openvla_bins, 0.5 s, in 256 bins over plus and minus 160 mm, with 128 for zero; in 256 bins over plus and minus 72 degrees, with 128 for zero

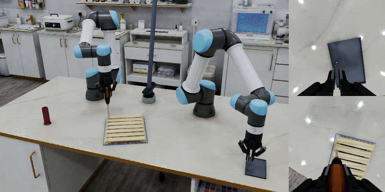R -227 -12 1724, 3 92 39, 95 -15 28, 30. L 518 299 1384, 1 91 41, 85 20 -48, 8. Camera 905, -2 -91 -41

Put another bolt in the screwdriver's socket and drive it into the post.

128 131 131 128 128 128 64 128 128 128 128 128 128 27
